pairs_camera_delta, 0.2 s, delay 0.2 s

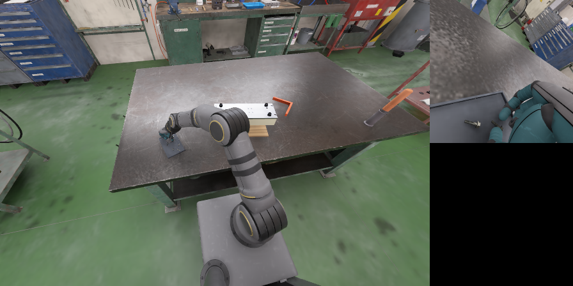R -258 -16 793, 0 60 80, -88 -38 28, 5, tips 15 27 90, 15 52 92, 5 37 62. Base. Camera 1392, 0 -59 -81

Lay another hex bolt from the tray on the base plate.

position x=+0 y=+2 z=+2 grip=-1 thumb thumb_x=+0 thumb_y=+0 thumb_z=+0 index index_x=+0 index_y=+0 index_z=+0 middle middle_x=+0 middle_y=+0 middle_z=-1
